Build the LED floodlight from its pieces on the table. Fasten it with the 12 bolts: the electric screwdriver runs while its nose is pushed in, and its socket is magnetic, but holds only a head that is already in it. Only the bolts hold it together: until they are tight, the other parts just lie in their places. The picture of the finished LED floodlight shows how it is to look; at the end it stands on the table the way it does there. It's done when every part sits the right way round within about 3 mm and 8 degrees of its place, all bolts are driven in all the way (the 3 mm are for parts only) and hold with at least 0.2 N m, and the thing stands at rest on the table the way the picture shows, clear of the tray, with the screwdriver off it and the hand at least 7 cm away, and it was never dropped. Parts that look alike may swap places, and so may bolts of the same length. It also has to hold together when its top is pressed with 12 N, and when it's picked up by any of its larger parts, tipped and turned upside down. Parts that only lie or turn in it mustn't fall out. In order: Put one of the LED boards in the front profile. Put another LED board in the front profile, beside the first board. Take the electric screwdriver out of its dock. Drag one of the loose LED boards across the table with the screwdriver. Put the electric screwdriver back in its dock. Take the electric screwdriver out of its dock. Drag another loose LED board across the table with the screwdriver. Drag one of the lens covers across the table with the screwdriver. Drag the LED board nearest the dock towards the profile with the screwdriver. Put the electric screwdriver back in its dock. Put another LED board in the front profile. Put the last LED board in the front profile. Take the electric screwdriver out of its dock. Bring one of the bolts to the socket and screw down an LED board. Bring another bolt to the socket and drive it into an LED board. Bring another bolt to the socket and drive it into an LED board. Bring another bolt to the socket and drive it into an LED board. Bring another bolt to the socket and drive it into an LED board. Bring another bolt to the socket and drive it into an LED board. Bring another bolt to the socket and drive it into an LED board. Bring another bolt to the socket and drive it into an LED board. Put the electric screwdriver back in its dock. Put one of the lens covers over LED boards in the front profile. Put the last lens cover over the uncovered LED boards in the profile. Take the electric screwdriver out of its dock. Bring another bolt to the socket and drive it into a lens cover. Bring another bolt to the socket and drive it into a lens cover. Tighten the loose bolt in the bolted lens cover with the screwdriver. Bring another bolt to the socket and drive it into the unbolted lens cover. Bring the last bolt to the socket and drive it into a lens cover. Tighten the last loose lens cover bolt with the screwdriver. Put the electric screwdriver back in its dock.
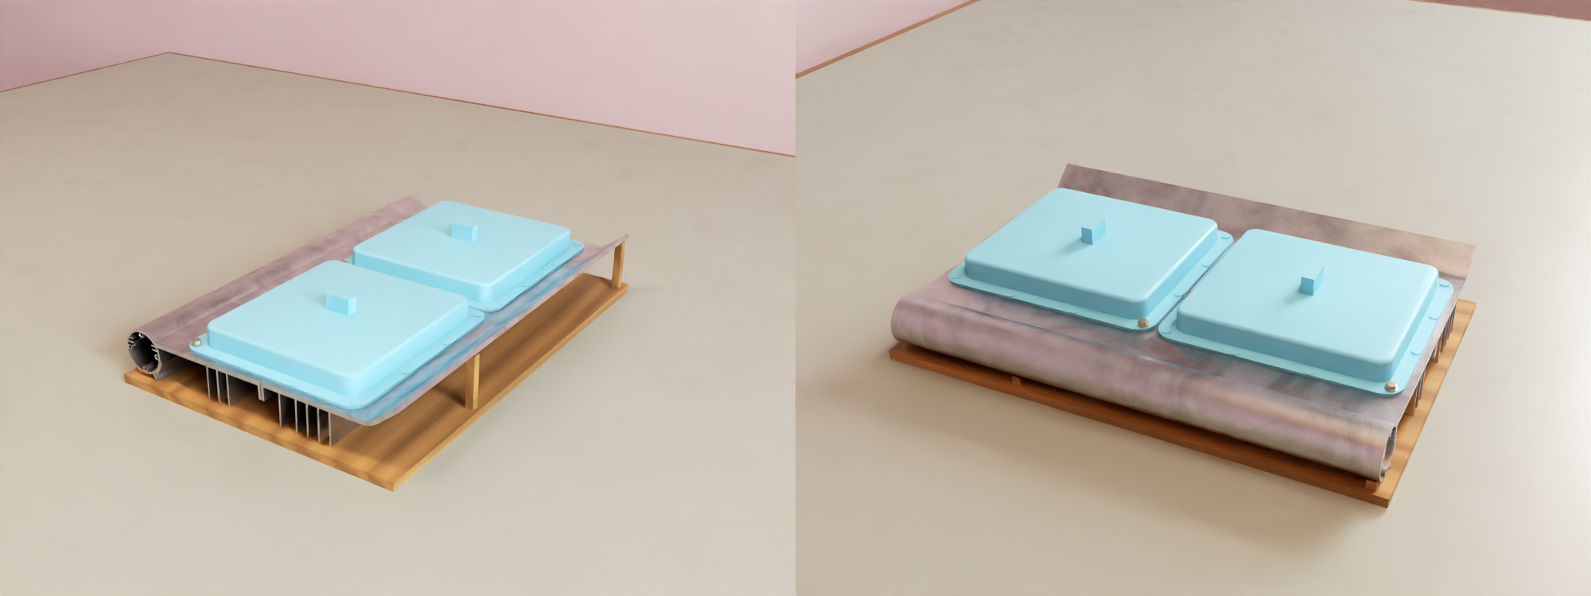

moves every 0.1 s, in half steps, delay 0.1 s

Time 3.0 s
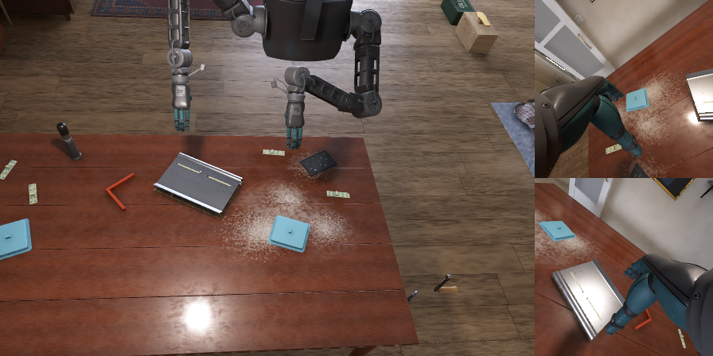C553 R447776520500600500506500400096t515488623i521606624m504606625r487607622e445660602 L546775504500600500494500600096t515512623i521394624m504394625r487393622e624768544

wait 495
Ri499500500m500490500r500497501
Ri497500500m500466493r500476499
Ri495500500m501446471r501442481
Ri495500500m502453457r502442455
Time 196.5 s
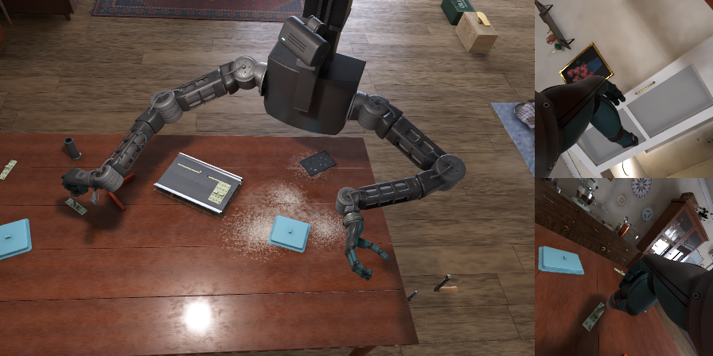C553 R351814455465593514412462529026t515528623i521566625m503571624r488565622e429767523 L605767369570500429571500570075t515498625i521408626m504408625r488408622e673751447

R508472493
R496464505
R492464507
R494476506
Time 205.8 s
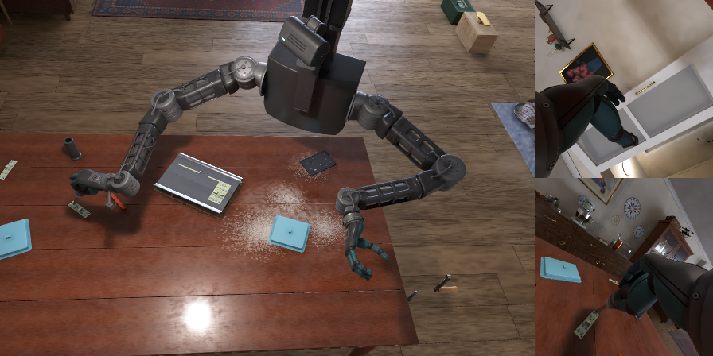C553 R358809453450585517418447523025t516528623i522565625m504571624r488565622e429769526 L605767369570500429571500570075t515498625i521408626m504408625r488408622e673751447

R497528499e503504494
R501524497
R506514494
R511506492
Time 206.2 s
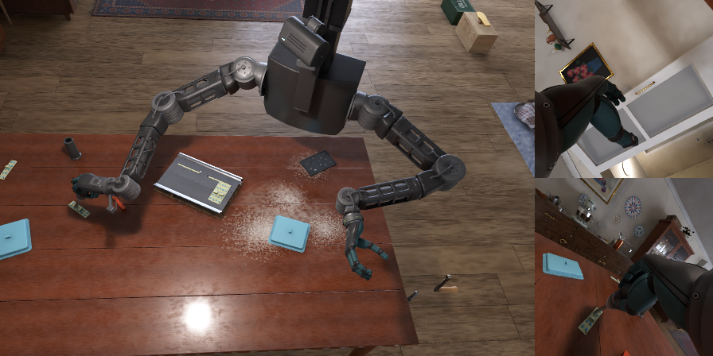C553 R358816453450585517418447523025t516528623i522565625m504571624r488565622e430771524 L605767369570500429571500570075t515498625i521408626m504408625r488408622e673751447

R517500489501500497500
R521496484
R528494476499500494500m501487495
R534492470498500492500
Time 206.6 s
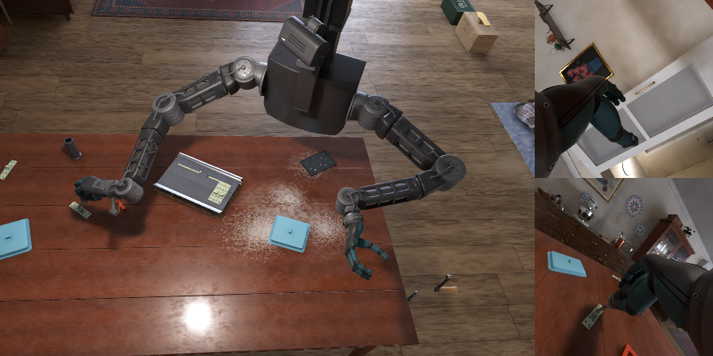C553 R362816450451586517417449523025t516528623i522565625m504571624r488565622e431771522 L605767369570500429571500570075t515498625i521408626m504408625r488408622e673751447

R537490471498500492500
R532488476498500492500
R521478484
R506468494498500496500
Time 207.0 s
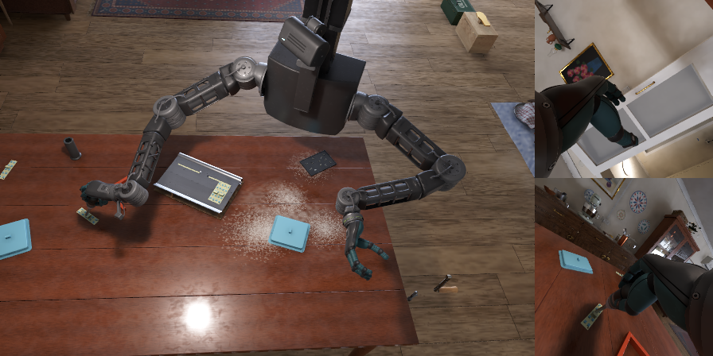C553 R370814444457589516414454523025t516528623i522565625m505571624r488565622e432771519 L605767369571500429571500571075t515498625i521408626m504408625r488408622e673751447

R496462502
R492466507
R495480503
hold
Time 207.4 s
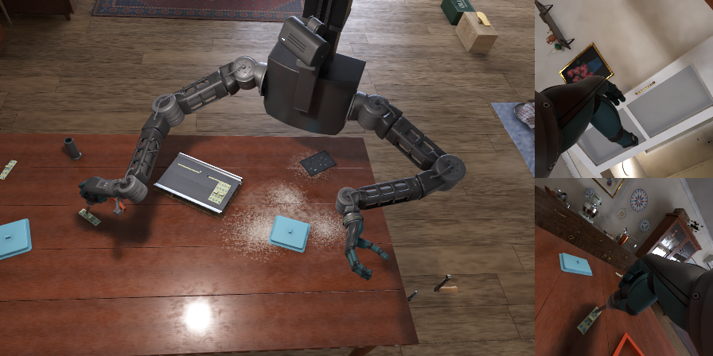C553 R369808444458589515414455524025t516528623i522565625m505571624r488565622e431769521 L605767369570500429571500570075t515498625i521408626m504408625r488408622e673751447

hold
R500498500
hold
hold
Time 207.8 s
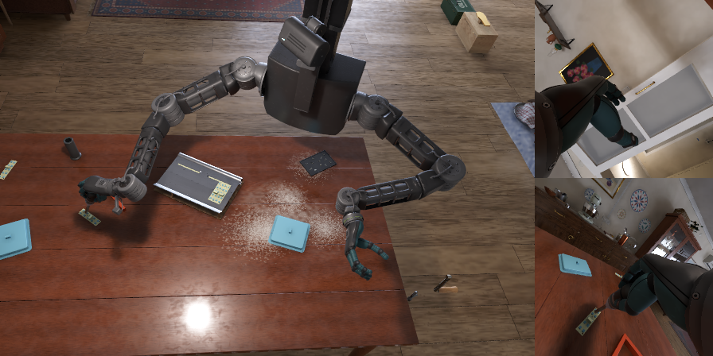C553 R369807445458589515414455524025t516528623i522565625m505571624r488565622e431769521 L605767369570500429571500570075t515498625i521408626m504408625r488408622e673751447

hold
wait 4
Ri497480492
hold
hold
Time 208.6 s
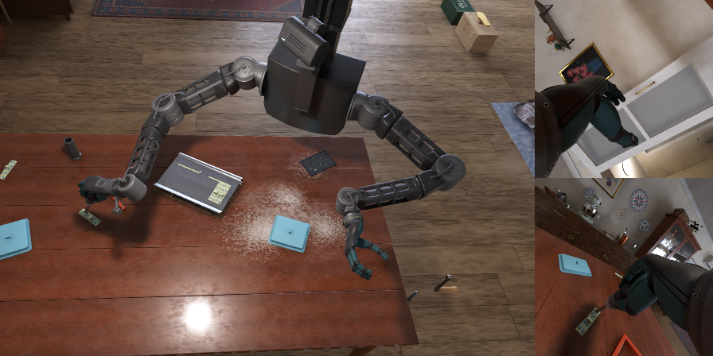C553 R369807445458589515414455524025t517528623i520566625m505571624r488565622e431769521 L605767369570500429571500570075t515498625i521408626m504408625r488408622e673751447

Ri500481493
hold
hold
hold
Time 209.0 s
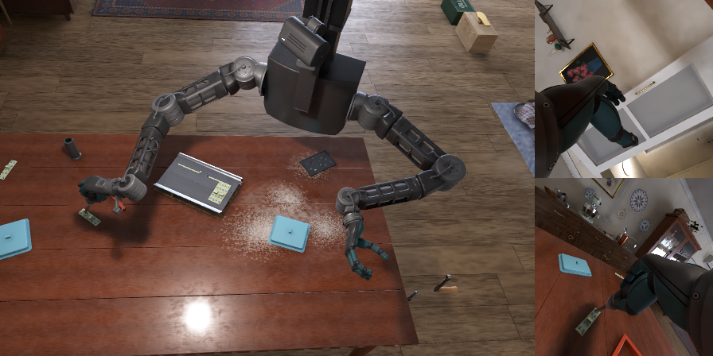C553 R369807445458589515414455524025t517528623i519566625m505570624r488565622e431769521 L605767369570500429571500570075t515498625i521408626m504408625r488408622e673751447

Rt501533486
hold
hold
hold
Rt501533486
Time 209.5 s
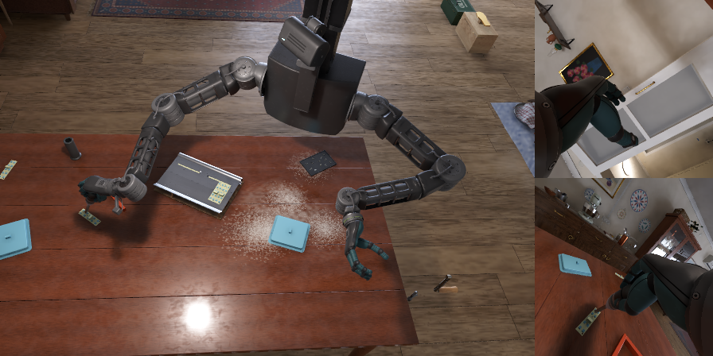C553 R369807445458589515414455524025t517528623i519566625m505570624r488565622e431769521 L605767369570500429571500570075t515498625i521408626m504408625r488408622e673751447

hold
hold
Rt501533486
hold
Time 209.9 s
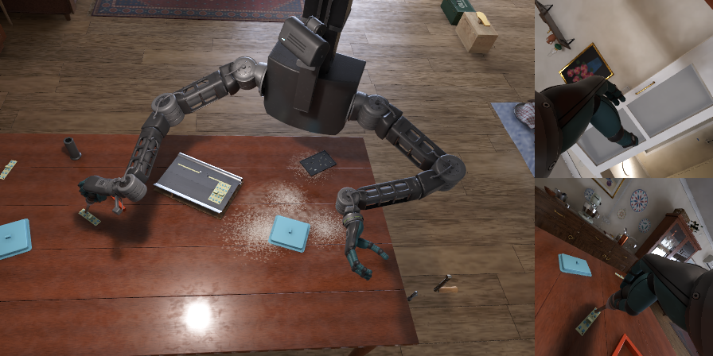C553 R369807445458589515414455524025t517528623i519566625m505570624r488565622e431769521 L605767369570500429571500570075t515498625i521408626m504408625r488408622e673751447

hold
Rt501533486
hold
hold
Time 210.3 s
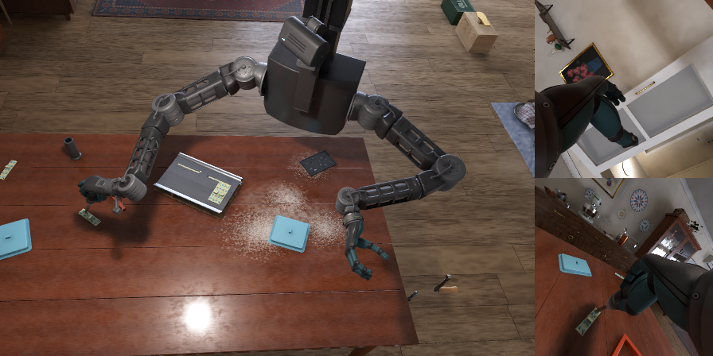C553 R369807445458589515414455524025t516528623i519566625m505570624r488565622e431769521 L605767369570500429571500570075t515498625i521408626m504408625r488408622e673751447

Rt501533486
hold
hold
hold
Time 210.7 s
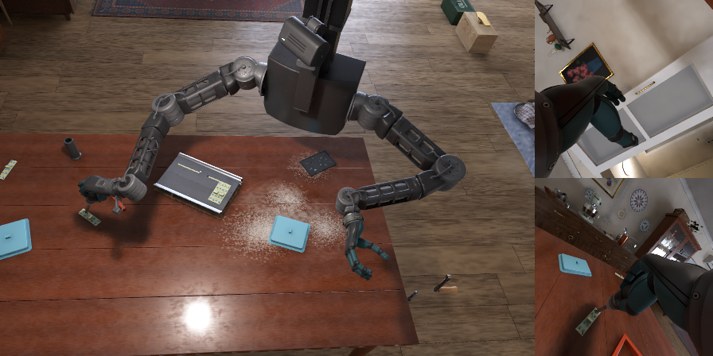C553 R369807445458589515414455524025t516528623i519566624m505571624r488565622e431769521 L605767369570500429571500570075t515498625i521408626m504408625r488408622e673751447

Rt501533486
hold
hold
Rr500496499
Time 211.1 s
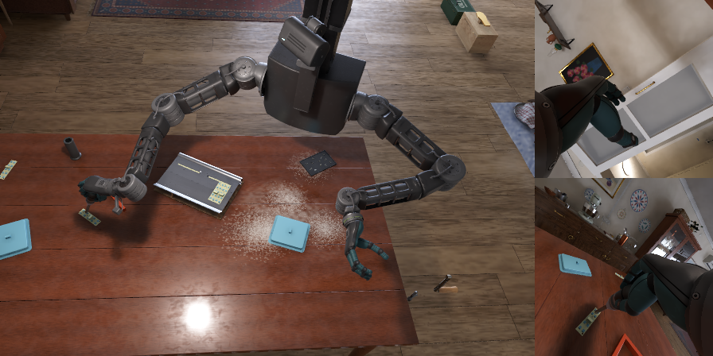C553 R369807445458589515414455524025t515528623i519566624m505571624r488565622e431769521 L605767369570500429571500570075t515498625i521408626m504408625r488408622e673751447

hold
Rr500497499
Rr500499499
hold
Ri501481493r500498499
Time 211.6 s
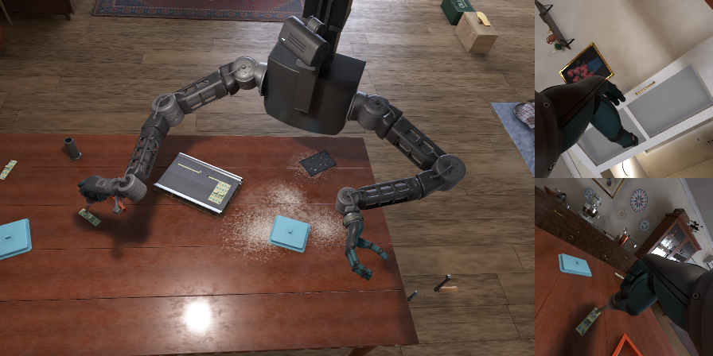C553 R369807445458589515414455524025t515528623i519566624m505571624r487564621e431769521 L605767369570500429571500570075t515498625i521408626m504408625r488408622e673751447

Rr501495499
hold
Ri501482494m500487495r500497499
Rr500499500
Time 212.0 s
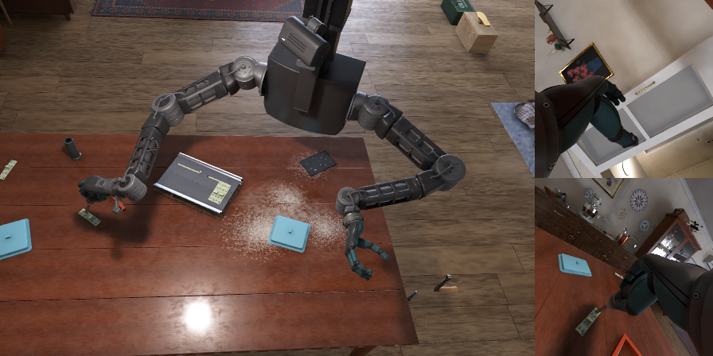C553 R369807445458589515414455524025t515528623i520565624m505571624r488564621e431769521 L605767369570500429571500570075t515498625i521408626m504408625r488408622e673751447

hold
Rt502533486
hold
hold
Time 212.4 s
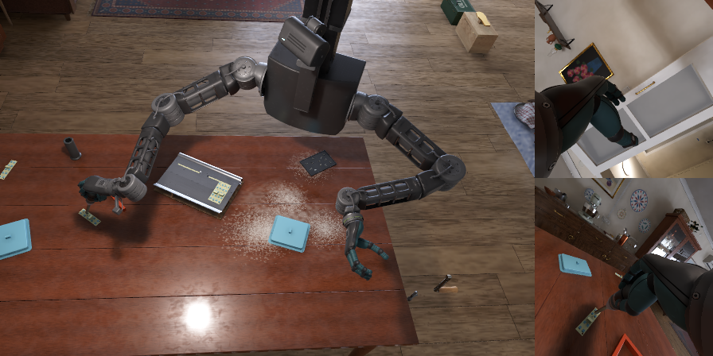C553 R369807445458589515414455524024t515528623i522564624m505571624r488565622e431769521 L605767369570500429571500570075t515498625i521408626m504408625r488408622e673751447

hold
hold
Rt503533486
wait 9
Rt504533486
hold
hold
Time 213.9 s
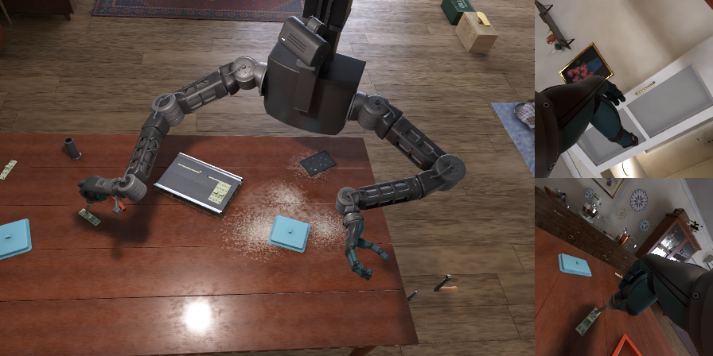C553 R369807445458589515414455524024t516528623i522564624m505571624r488564622e431769521 L605767369570500429571500570075t515498625i521408626m504408625r488408622e673751447

Rr500499499
hold
hold
Rr501496499
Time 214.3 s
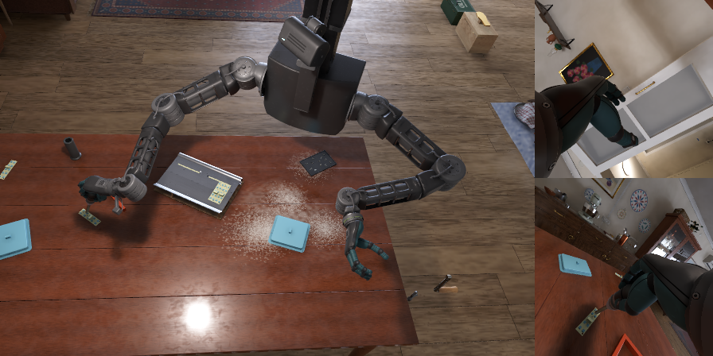C553 R369807445458589515414455524024t516529623i522564624m505571624r487564621e431769521 L605767369570500429571500570075t515498625i521408626m504408625r488408622e673751447

hold
hold
Rr500499500
hold
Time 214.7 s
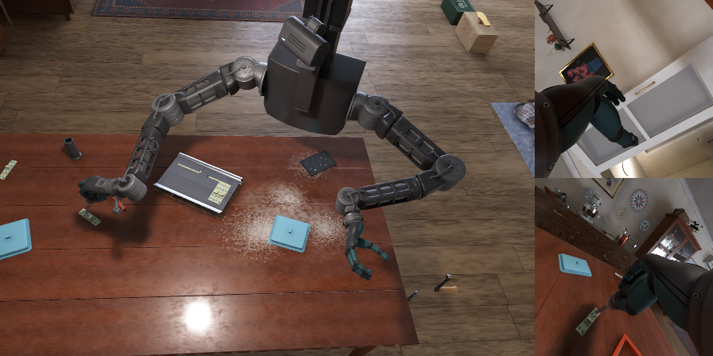C553 R369807445458589515414455524024t517528623i522564624m505571624r488563621e431769521 L605767369570500429571500570075t515498625i521408626m504408625r488408622e673751447

Rt502533486
Rr500500499
hold
Rr500498499
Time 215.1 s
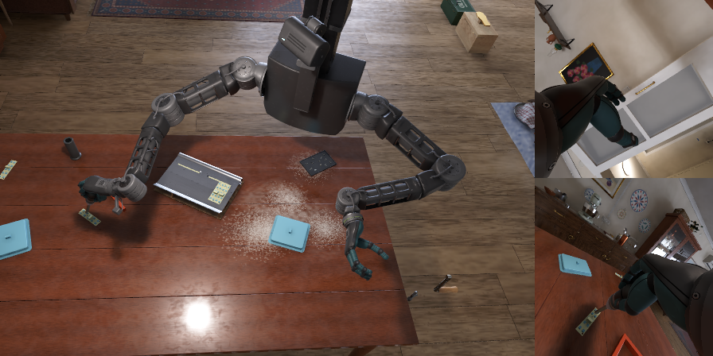C553 R369807445458589515414455524024t517529623i522564624m505571624r488564621e431769521 L605767369570500429571500570075t515498625i521408626m504408625r488408622e673751447

Rr500496499
R500492500t501533486
R500476500
R498456501r501498500e492478502
R498436501
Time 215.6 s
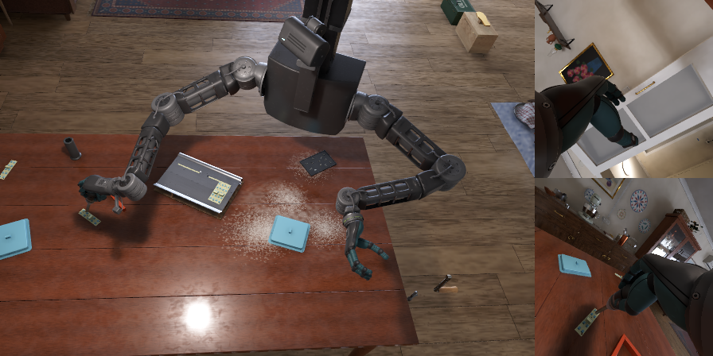C553 R369804445458589515414455524024t516529623i522564624m505571624r487563621e430767521 L605767369570500429571500570075t515498625i521408626m504408625r488408622e673751447

R500428500r501499500
R502438499r500499500
R500456500
R500478500
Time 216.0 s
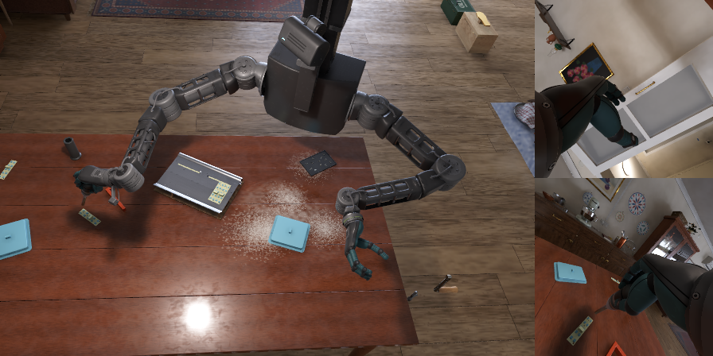C553 R369792445458589515414455524024t516529623i522564624m505571624r488564622e428763522 L605767369570500429571500570075t515498625i521408626m504408625r488408622e673750447

R500492500i498484494r500499500
hold
hold
Rr501500500
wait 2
Rr500498499
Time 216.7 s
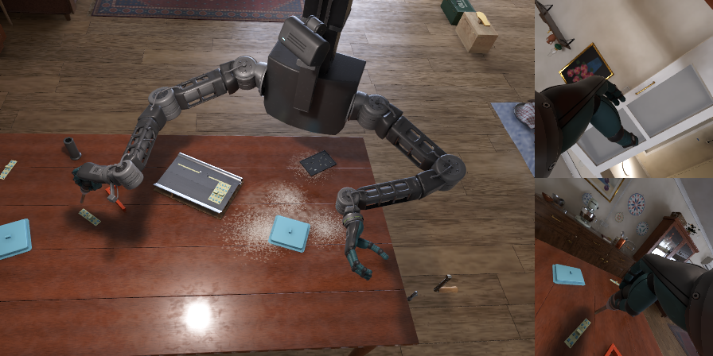C553 R369790445458589515414455524024t515529623i521564624m505571624r488565622e428762522 L605767369570500429571500570075t515498625i521408626m504408625r488408622e673750447

hold
R492496507502498499500
R476492520502494495500r500497499
R455488538501490490500
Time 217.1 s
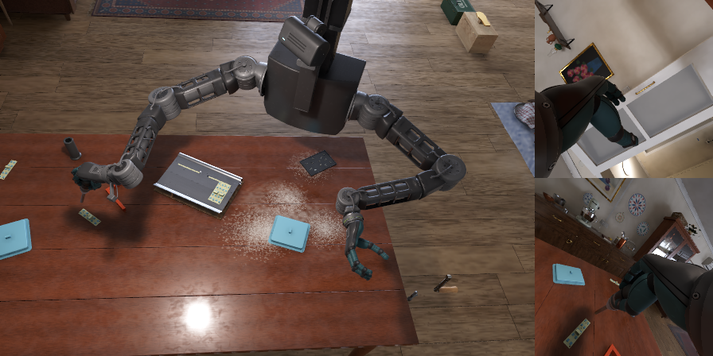C553 R367789447459590515412457522024t515529623i521564624m505571624r488564621e427762524 L605767369570500429571500570075t515498625i521408626m504408625r488408622e673750447

R438484554502486487500
R429480566503484485500t503533485r501498500
R426480570502482483500e480470572
R428482573499482482500r501499500
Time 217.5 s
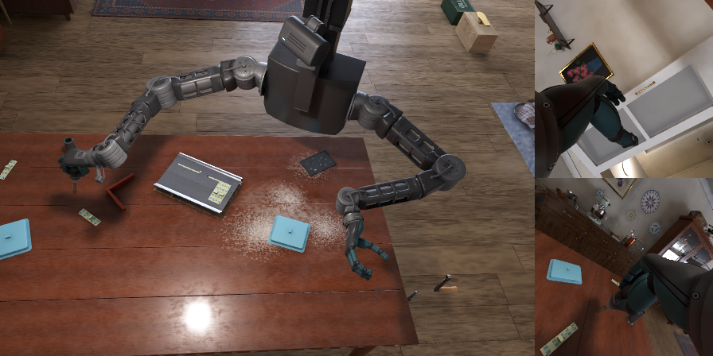C553 R353786460468594512406467511024t516529623i520564624m505571624r488564622e423757537 L605767369570500429571500570075t515498625i521408626m504408625r488408622e673750447

R432482576499482482500r500500499
R435482578500482484500
R439482581500482484500t502533486m500486495r500497499
R441480584498482483500r501496499
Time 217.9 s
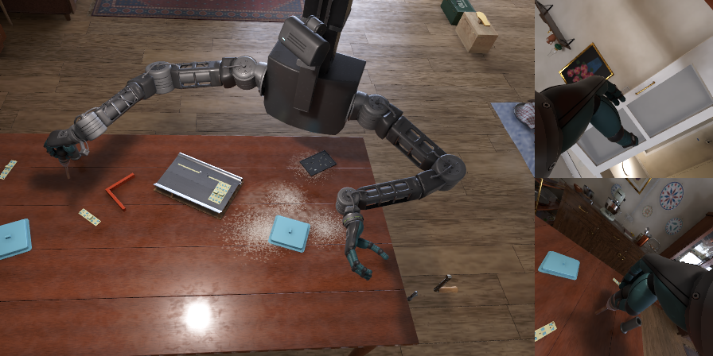C553 R341784474478597509402478499024t516529623i520564624m505571624r488565621e421753548 L605767369570500429571500570075t515498625i521408626m504408625r488408622e673750447

R440480587498482483500
R441482589499482485500
R445482587499484485500
R455482577497486486500
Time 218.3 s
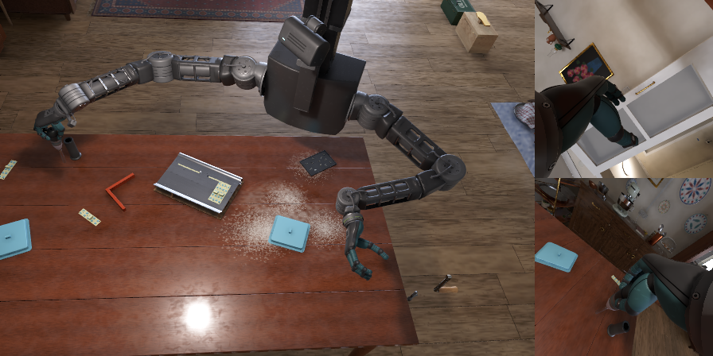C553 R328780495491599506401492485024t516529623i520564624m504571624r488564621e421748559 L605767369570500429571500570075t515498625i521408626m504408625r488408622e673750447

R468486558497488490500
R480490538499494494500
hold
R498498501
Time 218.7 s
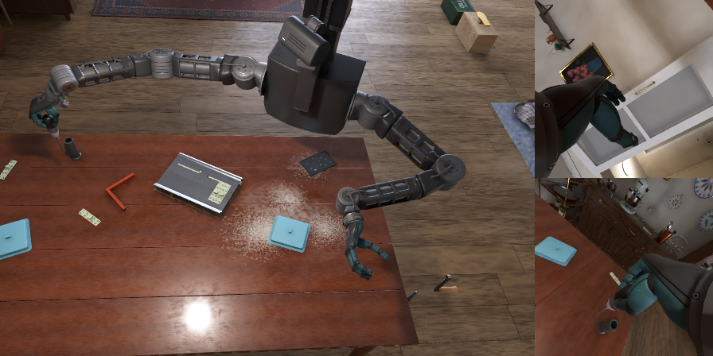C553 R323778504496600504402497480024t516529623i520564624m504571624r488564621e421747560 L605767369570500429571500570075t515498625i521408626m504408625r488408622e673750447

hold
hold
hold
hold
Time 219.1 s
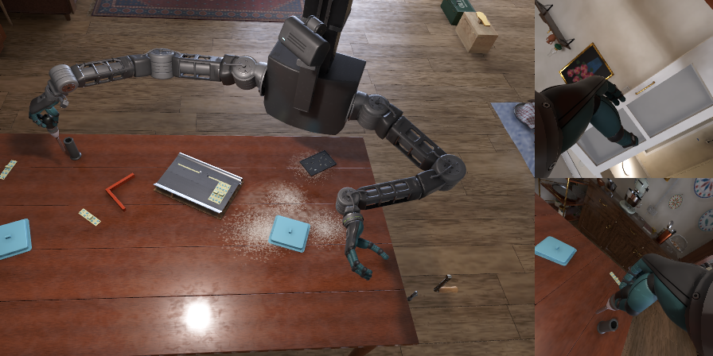C553 R323778504496600504402497480024t516529623i520564624m504571624r488564621e421747560 L605767369570500429571500570075t515498625i521408626m504408625r488408622e673750447

Rt501533485 B501500496
B505502482
B509504465
B512506454
R497496499500498500500 B512506456
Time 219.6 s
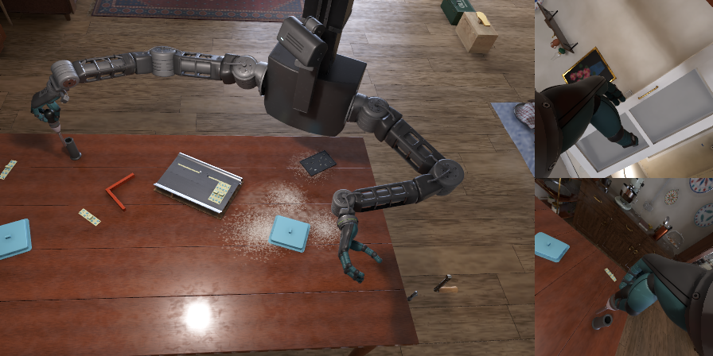C553 R322778518496600504401497487024t516529623i520564624m504571624r488564621e424747569 L593767364565500424576500565075t515498625i521408626m504408625r488408622e665750434

Rr500497500 B509505469
hold
Rr500498500
Rr500501500
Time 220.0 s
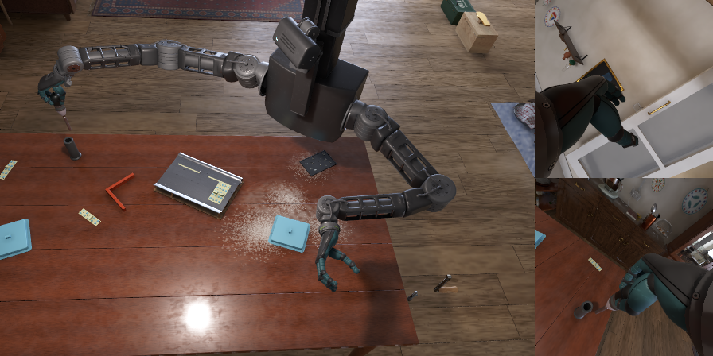C553 R321778532497600504400497493024t516529623i520564624m504571624r488564622e426747574 L581767359560500420580500560075t515498625i521408626m504408625r488408622e659750426

Rm501486494
Rr501500500
Rr501496499
R500498500
